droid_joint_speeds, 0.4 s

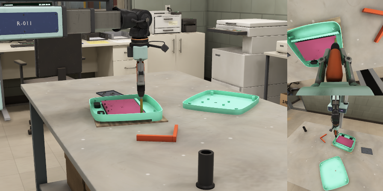R joints -15 89 90 90 2 -86 -145, 673 173 165, 4 6 -100, -35 -93 -7, 30. Torso joints 675. Base. Camera 56 -1239 473, 40 89 -23, 91 -41 -1

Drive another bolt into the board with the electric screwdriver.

[-0.06, 0.05, 0.016, 0.016, -0.11, -0.18, 0.06, 0.79, 0.000, 0.000, 0.000, 0.000]
